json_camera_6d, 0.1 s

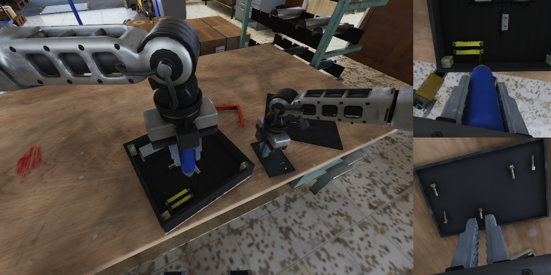R 199 49 604, 0 67 75, 26 72 -64, 10. L -41 39 361, 0 67 75, 94 -26 23, 31. Base. Head -1 48. Camera 1272, 0 -67 -75
{"right": {"position": [0.199, 0.049, 0.604], "rotation": [0.965, -0.195, 0.176, 0.262, 0.721, -0.642], "gripper": 0.010}, "left": {"position": [-0.041, 0.039, 0.361], "rotation": [-0.348, -0.699, 0.624, 0.937, -0.258, 0.234], "gripper": 0.031}, "base": [0.000, 0.000, 0.000], "head": [-0.014, 0.842]}

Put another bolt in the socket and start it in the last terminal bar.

{"right": {"position": [0.199, 0.050, 0.604], "rotation": [0.965, -0.195, 0.176, 0.263, 0.720, -0.642], "gripper": 0.010}, "left": {"position": [-0.041, 0.039, 0.361], "rotation": [-0.349, -0.701, 0.622, 0.937, -0.258, 0.235], "gripper": 0.000}, "base": [0.000, 0.000, 0.000], "head": [-0.015, 0.842]}
